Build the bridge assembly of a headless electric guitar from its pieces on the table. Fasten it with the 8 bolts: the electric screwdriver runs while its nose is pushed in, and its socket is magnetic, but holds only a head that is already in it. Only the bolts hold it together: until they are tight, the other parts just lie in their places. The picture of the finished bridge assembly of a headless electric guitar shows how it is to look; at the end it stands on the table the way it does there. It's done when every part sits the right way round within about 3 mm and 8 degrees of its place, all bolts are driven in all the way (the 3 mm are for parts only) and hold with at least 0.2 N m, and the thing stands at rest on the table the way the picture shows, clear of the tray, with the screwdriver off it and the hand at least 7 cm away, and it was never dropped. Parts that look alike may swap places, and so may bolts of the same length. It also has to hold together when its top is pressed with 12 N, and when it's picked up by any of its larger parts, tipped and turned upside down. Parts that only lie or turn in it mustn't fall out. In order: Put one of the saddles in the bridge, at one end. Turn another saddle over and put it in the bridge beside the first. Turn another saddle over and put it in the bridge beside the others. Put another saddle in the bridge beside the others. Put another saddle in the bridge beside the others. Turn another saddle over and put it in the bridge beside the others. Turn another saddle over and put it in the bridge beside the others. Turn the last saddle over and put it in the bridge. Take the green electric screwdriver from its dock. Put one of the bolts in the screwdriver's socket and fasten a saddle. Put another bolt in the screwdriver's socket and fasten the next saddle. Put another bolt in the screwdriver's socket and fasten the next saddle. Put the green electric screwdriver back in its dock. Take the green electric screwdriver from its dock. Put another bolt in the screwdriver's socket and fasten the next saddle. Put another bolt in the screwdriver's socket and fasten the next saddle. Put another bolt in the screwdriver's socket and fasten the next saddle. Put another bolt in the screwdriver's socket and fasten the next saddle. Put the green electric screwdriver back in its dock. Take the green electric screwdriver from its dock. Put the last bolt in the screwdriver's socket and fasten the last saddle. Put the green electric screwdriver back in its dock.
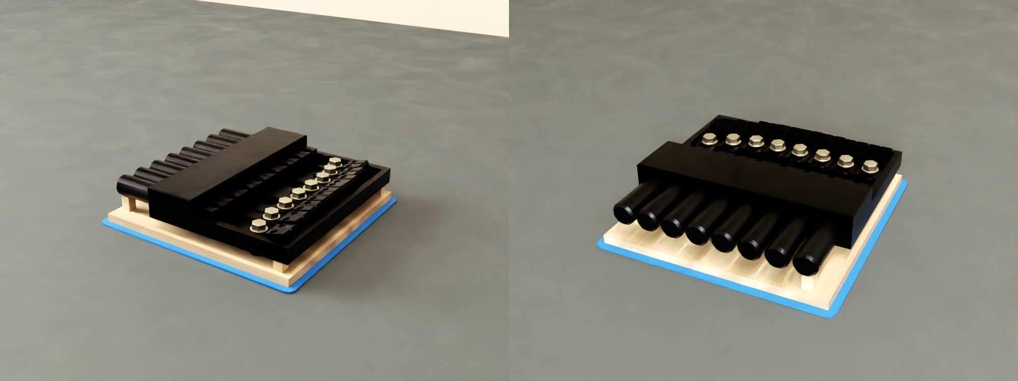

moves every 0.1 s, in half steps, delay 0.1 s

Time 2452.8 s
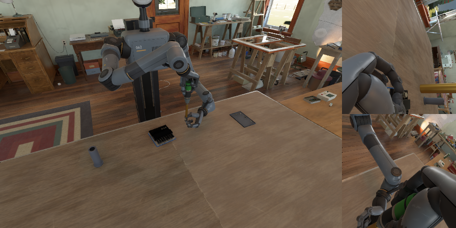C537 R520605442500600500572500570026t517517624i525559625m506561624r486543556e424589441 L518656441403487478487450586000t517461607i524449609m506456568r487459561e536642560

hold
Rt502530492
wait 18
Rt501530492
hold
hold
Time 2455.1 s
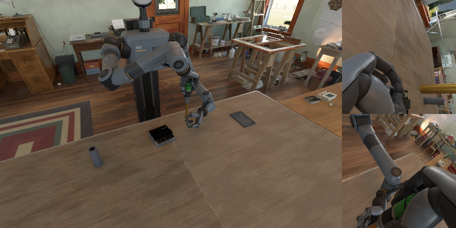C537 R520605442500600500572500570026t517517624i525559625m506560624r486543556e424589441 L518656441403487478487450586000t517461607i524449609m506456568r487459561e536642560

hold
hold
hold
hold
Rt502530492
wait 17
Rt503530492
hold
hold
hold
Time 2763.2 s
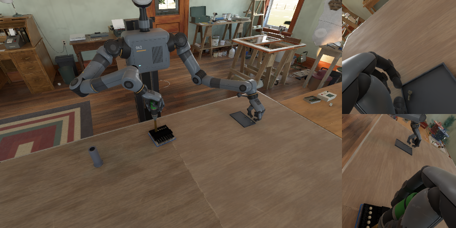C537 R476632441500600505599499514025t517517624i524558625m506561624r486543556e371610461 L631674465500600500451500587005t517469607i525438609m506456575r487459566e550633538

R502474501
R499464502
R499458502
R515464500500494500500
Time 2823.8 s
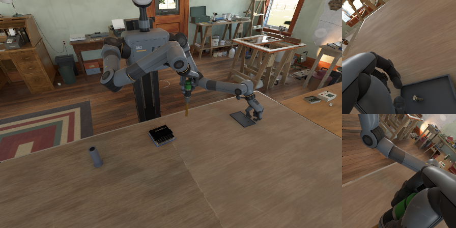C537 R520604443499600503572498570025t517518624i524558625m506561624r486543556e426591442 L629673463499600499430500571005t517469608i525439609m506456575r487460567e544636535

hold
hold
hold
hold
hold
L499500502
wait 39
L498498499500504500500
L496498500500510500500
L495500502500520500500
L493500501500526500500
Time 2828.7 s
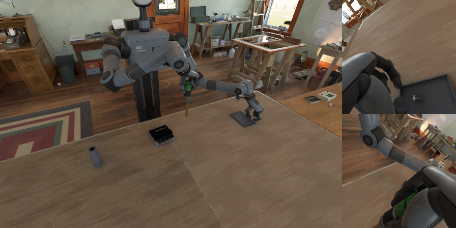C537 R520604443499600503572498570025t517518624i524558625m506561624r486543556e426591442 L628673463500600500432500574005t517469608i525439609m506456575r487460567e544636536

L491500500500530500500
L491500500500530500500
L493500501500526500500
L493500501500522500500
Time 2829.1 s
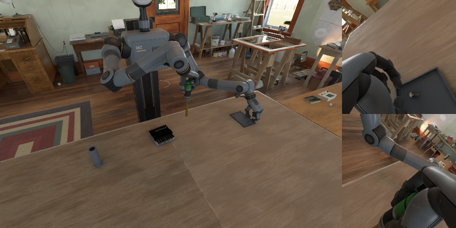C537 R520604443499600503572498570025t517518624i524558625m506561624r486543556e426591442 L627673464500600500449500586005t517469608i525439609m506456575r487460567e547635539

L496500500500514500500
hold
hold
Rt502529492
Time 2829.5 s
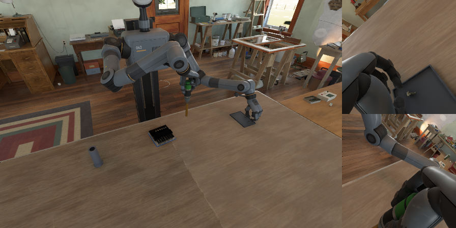C537 R520604443499600503572498570025t517518624i524558625m506561624r486543556e426591442 L626674464500600500459500591005t517469608i525439609m506456575r487460567e549634540

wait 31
L497502501
L494504499
L490506498
L491506496
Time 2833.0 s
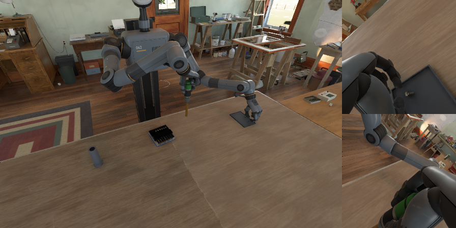C537 R520604443499600503572498570025t517518624i524558625m506561624r486543556e426591442 L625674464500600500459500591005t517469608i525439609m506456575r487460567e548635540

L493506497
L493506497
L493506497
L493506497
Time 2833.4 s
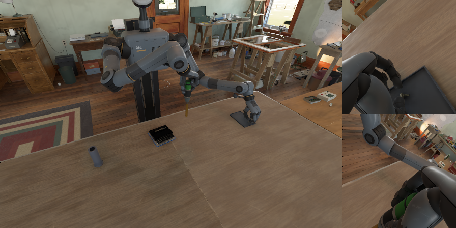C537 R520604443499600503572498570025t517518624i524558625m506561624r486543556e426591442 L623676463500600500459500591005t517469608i525439609m506456575r487460567e547635540

L495506498
L498508499
L499508502
L499508502
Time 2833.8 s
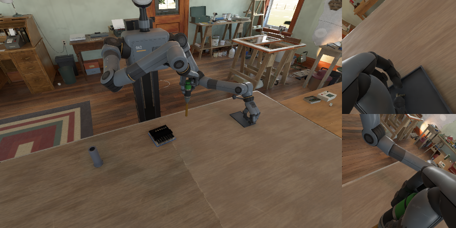C537 R520604443499600503572498570025t517518624i524558625m506561624r486543556e426591442 L623678463500600500459500591005t517469608i525439609m506456575r487460567e547636540

L500506500
L500504500
L498502499
L498502499
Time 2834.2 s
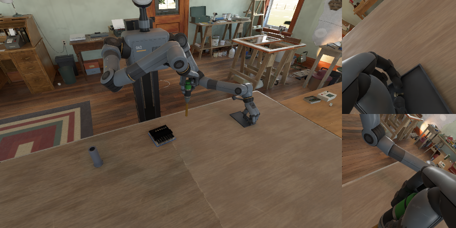C537 R520604443499600503572498570025t517518624i524558625m506561624r486543556e426591442 L623679463500600500459500591005t517469608i525439609m506456575r487460567e546636540

L500502500
L500504500
hold
L500500500
hold
Li500499501
hold
L499500502
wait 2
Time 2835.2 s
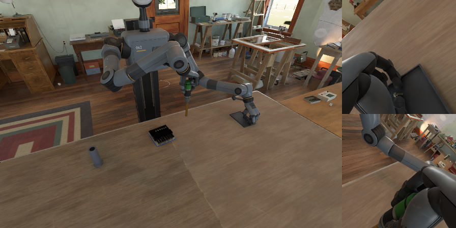C537 R519604443499600503572498570025t517518624i524558625m506561624r486543556e426591442 L623679462500600500459500591005t517469608i525438609m506456575r487460567e546636540

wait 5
Lt500495500i500505500
hold
Li500506500
Lt500497500i500506500
Li500505500
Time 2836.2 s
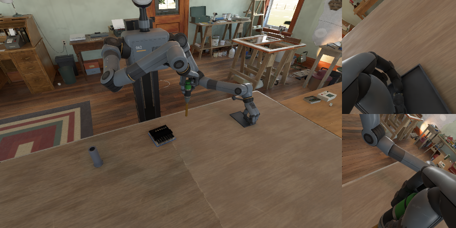C537 R519604443499600503572498570025t517518624i524558625m506561624r486543556e426591442 L623679462500600500459500591000t517464608i525444609m506456575r487460567e546636540

Lt500497500i500505500
Lt500496500
Lt500501500i500501500
Lt501498498i500503497m500500499r500500499
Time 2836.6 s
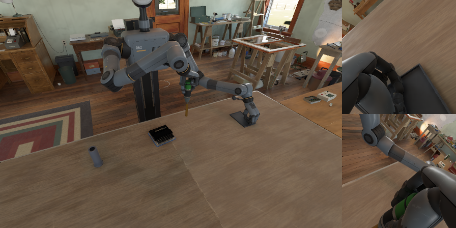C537 R519604443499600503572498570025t517518624i524558625m506561624r486543556e426591442 L623679462500600500459500591000t517462608i524448610m506456575r487460567e546636540

Lt501497498i500504497m500500497r500500497
Lt501496498
Lm500500497r500500497
Lm500500497r500500497
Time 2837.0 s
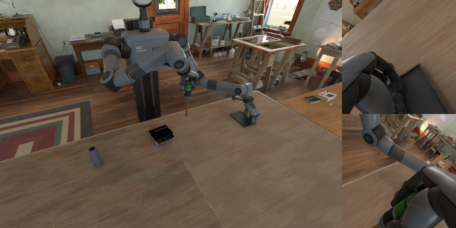C537 R520604443499600503572498570025t517518624i524558625m506561624r486543556e426591442 L623679462500600500459500591000t517462607i524449609m506456572r487460564e546636540

Lm500500497
Lr500499498
hold
hold
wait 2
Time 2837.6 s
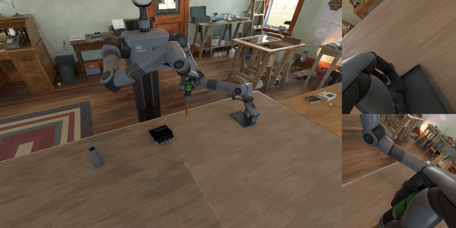C537 R520604443499600503572498570025t517518624i524558625m506561624r486543556e426591442 L623679462500600500459500591000t517462607i524449609m506456569r487459561e546636540

Rt501529492
hold
Ri500491497
hold
hold
Ri500490497
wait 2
R500494500i500490496
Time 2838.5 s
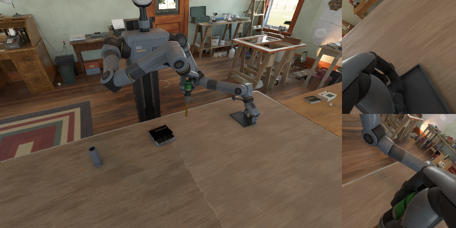C537 R520604443499600503572498570025t517518624i524558625m506561624r486543556e426591442 L623679462500600500459500591000t517462607i524449609m506456569r487459561e546636540

R500482500
R500466500i500490496
R501452498
R501444498
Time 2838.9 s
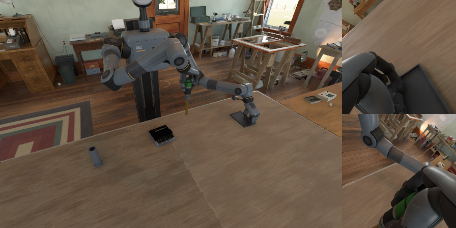C537 R520600443499600503572499570025t517518624i524558625m506561624r486543556e426590441 L623679462500600500459500591000t517462607i524449609m506456569r487459561e546636540

R500452500
R500466500
R498482499
R498492499
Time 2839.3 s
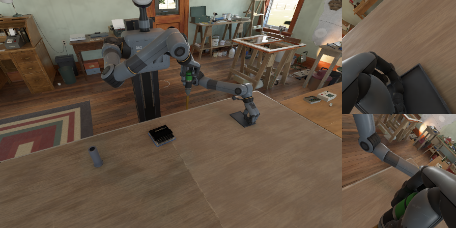C537 R520591443499600503572498570025t517518624i524558625m506561624r486543556e429585440 L623679462500600500459500591000t517462607i524449609m506456569r487459561e546636540

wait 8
Rt502529493
hold
hold
hold
hold
Ri500491497
hold
hold
hold
Rt502529492
hold
hold
hold
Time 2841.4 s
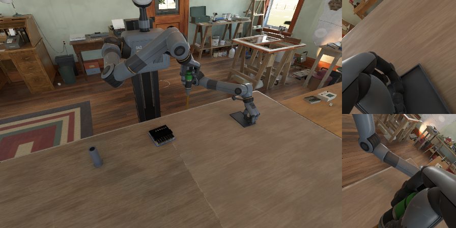C537 R520591443499600503572498570025t517518624i524558625m506561624r486543556e429584440 L623679462500600500459500591000t517462607i524449609m506456569r487459561e546636540

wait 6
L500496500
L500494500
L498488499
L498484499
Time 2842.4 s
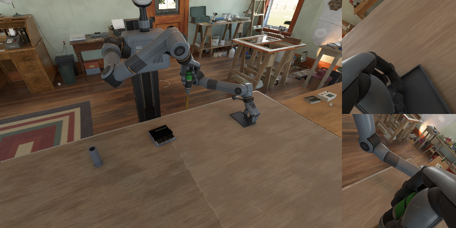C537 R520591443499600503572498570025t517518624i524558625m506561624r486543556e429584440 L623679462500600500459500591000t517462607i524449609m506456569r487459561e546636540

Ri500490496 L500480500
L500476500
L494474499499504497500
L479480497499510493500
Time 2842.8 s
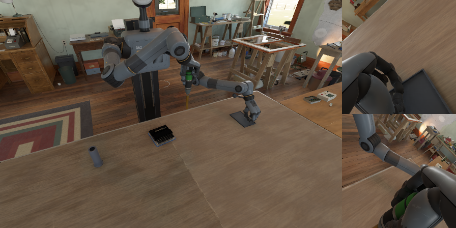C537 R520591443499600503572498570025t517518624i524558625m506561624r486543556e429584440 L623674462500600500459500591000t517462607i524449609m506456569r487459561e547636540

L460486496498516486500
L445484495496524481500
L437480494494526478500
L435482493493528477500
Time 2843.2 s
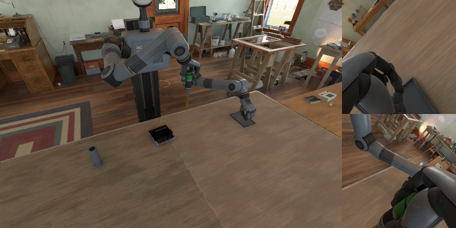C537 R520591443499600504572498570025t517518624i524558625m506561624r486543556e429584440 L614670461512599497472507596000t517462607i524449609m506456569r487459561e542639545

L434484495491528476500
L434482495490528478500
L437482494489528480500i500504498
L437484494487528479500
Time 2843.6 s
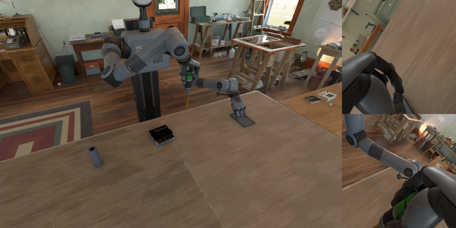C537 R520591443499600504572498570025t517518624i524558625m506561624r486543556e429584440 L601667460527595486494516599000t517462607i524449609m506456569r487459561e534643554

L438486497486526478500
L439484499485526480500e470504543
L439484499484528482500
L439484499484528482500
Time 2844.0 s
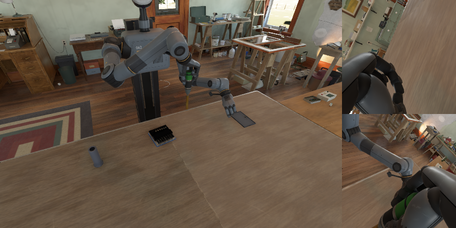C537 R520591443499600504572498570025t517518624i524558625m506561624r486543556e429584440 L588663459538588470517526595000t517462607i524449609m506456569r487459561e527644564

L440486497484528482500
L440484497483528484500
L440484497480528485500
L441486496480528487500e505484544
